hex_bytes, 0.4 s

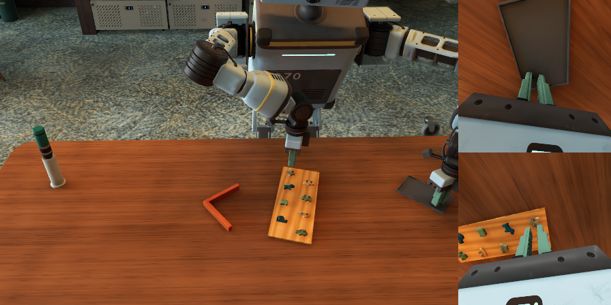R 204 830 988, 0 100 0, 24 0 97, 12. L 642 875 850, 0 100 -1, 92 1 40, 13. Base. Camera 893, 0 63 78, 100 0 0

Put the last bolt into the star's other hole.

800800800800800800E3A77D7F97157FB72C7EDE1B800800800
